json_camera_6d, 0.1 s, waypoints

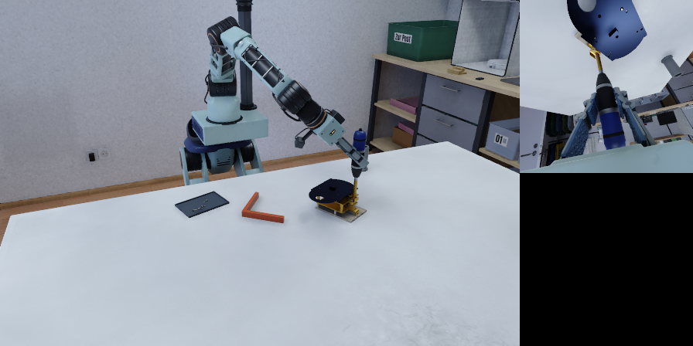R 283 -43 1193, 69 54 47, -27 -41 87, 34. Base. Camera 663, -1 -90 -43
{"arm": {"position": [0.283, -0.043, 1.193], "rotation": [-0.665, 0.735, 0.134, -0.275, -0.407, 0.871], "gripper": 0.034}, "base": [0.000, 0.000, 0.000]}

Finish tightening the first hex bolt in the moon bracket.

{"arm": {"position": [0.283, -0.040, 1.194], "rotation": [-0.665, 0.735, 0.132, -0.277, -0.407, 0.871], "gripper": 0.021}, "base": [0.000, 0.000, 0.001]}
